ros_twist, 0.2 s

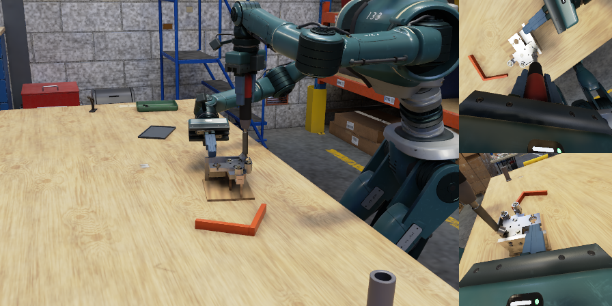R 528 68 844, -6 93 -37, 100 6 0, 0. L 445 90 990, -1 0 -100, -68 -73 0, 31. Base. Camera 585 1378 1267, -7 -95 -31, -100 7 1

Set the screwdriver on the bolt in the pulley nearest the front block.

right_twist: {linear: {x: 0.000, y: 0.000, z: 0.000}, angular: {x: 0.00, y: 0.00, z: 0.00}}
right_gripper: {position: 0.000}
left_twist: {linear: {x: 0.002, y: 0.004, z: -0.015}, angular: {x: 0.00, y: 0.00, z: 0.00}}
left_gripper: {position: 0.000}
cmd_vel: {linear: {x: 0.000, y: 0.000}, angular: {z: 0.00}}
